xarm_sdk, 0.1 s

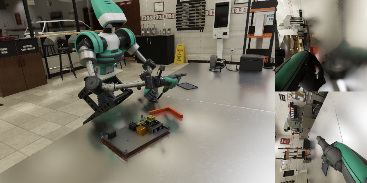R 599 -47 180, -17 96 21, 83 26 -50, 0, tips 66 95 80, 22 46 77, 5 44 76, -11 41 75, -29 45 75. L 495 -104 3, 75 0 -66, 0 100 0, 0, tips 17 -39 106, 19 -50 107, 7 -45 65, -10 -42 59, -22 -41 53. Base. Camera 1034 -1159 484, -51 80 -32, 85 52 -6
right.set_servo_cartesian([598.5, -46.8, 180.3, -67.4, -57.0, -9.2])
right.set_gripper_position(0)
right.move_thumb(65.5, 95.1, 80.1)
right.move_index(21.9, 45.8, 77.0)
right.move_middle(4.7, 43.8, 76.2)
right.move_ring(-11.4, 41.3, 74.7)
right.move_little(-28.7, 44.6, 75.1)
left.set_servo_cartesian([495.4, -104.0, 2.8, -179.8, 48.8, -179.8])
left.set_gripper_position(0)
left.move_thumb(16.8, -39.3, 106.0)
left.move_index(19.5, -50.0, 106.8)
left.move_middle(6.8, -44.5, 64.9)
left.move_ring(-9.9, -41.7, 58.5)
left.move_little(-21.6, -41.2, 53.1)
base.move(0.0, 0.0, 0.0)

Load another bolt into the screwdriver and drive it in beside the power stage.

right.set_servo_cartesian([600.9, -46.2, 183.7, -68.3, -57.0, -8.5])
right.move_thumb(64.5, 95.2, 80.4)
right.move_index(22.2, 46.5, 74.3)
right.move_middle(4.7, 44.8, 73.0)
right.move_ring(-11.5, 42.3, 72.4)
right.move_little(-28.8, 44.8, 74.0)
left.set_servo_cartesian([495.1, -104.1, 2.7, -179.8, 48.8, -179.8])
left.move_thumb(17.7, -42.8, 104.6)
left.move_index(20.3, -47.6, 105.8)
left.move_middle(6.8, -44.6, 64.9)
left.move_little(-21.0, -40.4, 53.8)
base.move(0.0, -0.2, 0.0)
